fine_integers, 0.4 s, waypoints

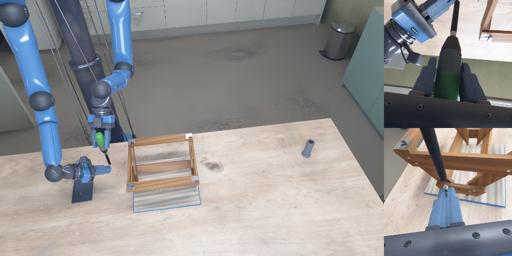R 560 -105 939, 0 86 -50, 100 0 0, 2. L 566 -90 1112, 55 -35 -76, 54 84 0, 38. Base. Camera 1428 -93 2051, -60 29 -74, 46 89 -3
56029,-10482,93892,-15850,-15870,-9081,181,56578,-9045,111181,6836,23509,-2592,3797,0,0,0

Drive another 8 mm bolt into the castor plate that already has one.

56037,-10470,93914,-15852,-15864,-9072,0,56583,-9055,110067,6760,23514,-2661,2855,1,-12,-1
